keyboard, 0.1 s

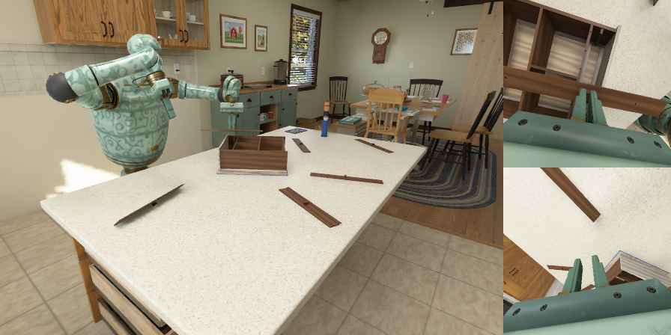R -298 184 1049, 34 93 -15, -46 31 83, 19. L -97 303 1374, -1 95 -31, -100 0 3, 7. Base. Camera 1240, 0 35 94, 100 0 0

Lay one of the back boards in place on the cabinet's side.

L> d20 w9 i3 e1 x7
